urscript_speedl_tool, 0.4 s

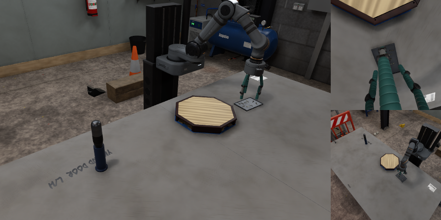R 489 644 1249, 0 100 0, -89 0 46, 84. Base. Camera 715, 2 52 85, 100 -4 0

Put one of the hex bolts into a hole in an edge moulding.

speedl(in_tool([-0.011, -0.012, 0.018, 0.00, 0.00, 0.85]), a=5)
rq_move(130)
set_base([0.000, 0.000, 0.000])
